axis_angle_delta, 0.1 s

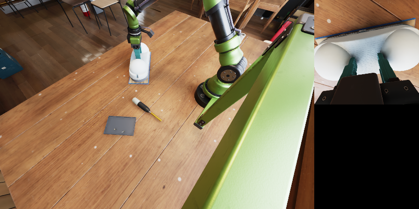R 490 71 95, 0 0 -100, 62 -78 0, 51. Camera 21 451 527, 30 -36 -88, -77 -64 0

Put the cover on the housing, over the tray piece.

position: -0.1 -0.1 -0.5; gripper: 4.1
